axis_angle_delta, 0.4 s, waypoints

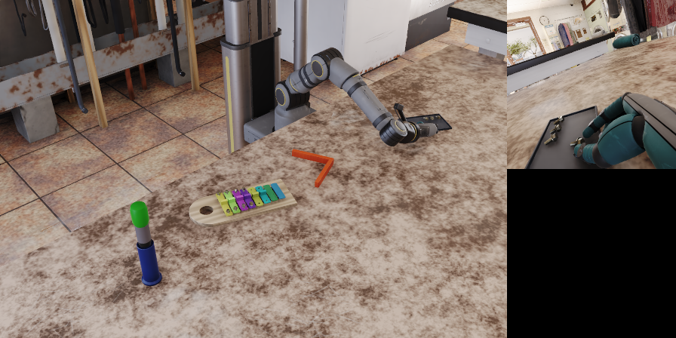R 517 163 13, -53 73 -43, 81 59 1, 4, tips 12 27 105, 13 51 105, 5 37 62. Base. Camera 1354 -1260 967, -63 52 -58, 65 76 -3

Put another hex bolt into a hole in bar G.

position: -0.4 0.2 -0.1; rotation: -0.80 0.56 -0.24 0.6; gripper: 0.6; thumb: -0.4 -0.2 0.0; index: 0.0 0.0 0.0; middle: 0.0 0.0 0.0
base: 0.0 0.0 0.0
